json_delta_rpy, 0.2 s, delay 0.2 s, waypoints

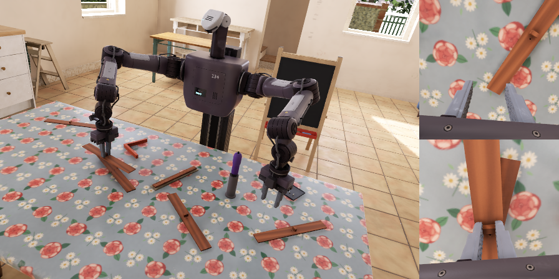R 524 -301 76, 0 -1 -100, -98 21 0, 17. L 544 438 133, -1 0 -100, 37 93 -1, 45. Base. Camera 1414 464 781, -84 -28 -46, -37 92 12

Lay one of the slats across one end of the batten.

{"right": {"position": {"x": -23.8, "y": 44.7, "z": 0.5}, "rotation": {"roll": 0.4, "pitch": -0.2, "yaw": -1.0}, "grip": 0.00}, "left": {"position": {"x": 0.1, "y": 3.0, "z": 0.0}, "rotation": {"roll": 0.4, "pitch": -0.1, "yaw": 0.0}}}
